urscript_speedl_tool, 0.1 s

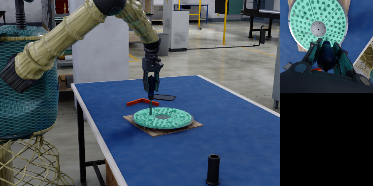R 56 469 1744, 0 100 1, -96 0 -28, 34. Base. Camera 646, 0 27 96, 100 0 0

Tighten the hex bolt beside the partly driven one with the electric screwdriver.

speedl(in_tool([0.000, 0.000, 0.000, 0.00, 0.00, 0.00]), a=5)
rq_move(200)
set_base([0.000, 0.000, 0.00])
